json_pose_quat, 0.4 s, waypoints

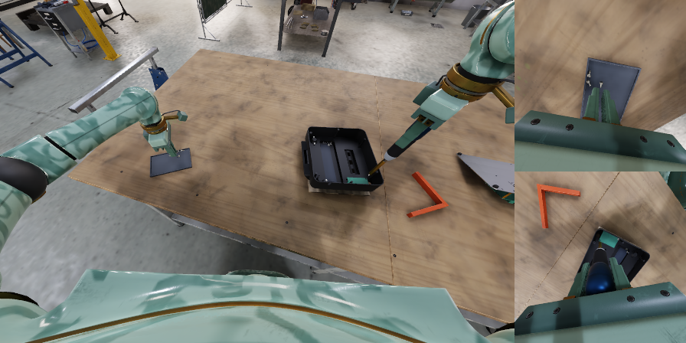R 459 -340 235, 0 0 -100, -62 78 0, 35. L 544 334 36, 0 1 -100, -95 -30 0, 7. Base. Head 3 58. Camera 161 3 536, 53 2 -85, 5 -100 0
{"right": {"position": [0.459, -0.340, 0.235], "rotation": [0.000, 0.328, -0.945, -0.002], "gripper": 0.035}, "left": {"position": [0.544, 0.334, 0.036], "rotation": [0.002, -0.806, 0.592, 0.004], "gripper": 0.007}, "base": [0.000, 0.000, 0.000], "head": [0.046, 1.011]}

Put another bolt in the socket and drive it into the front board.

{"right": {"position": [0.457, -0.342, 0.226], "rotation": [0.001, 0.328, -0.945, -0.002], "gripper": 0.025}, "left": {"gripper": 0.008}}
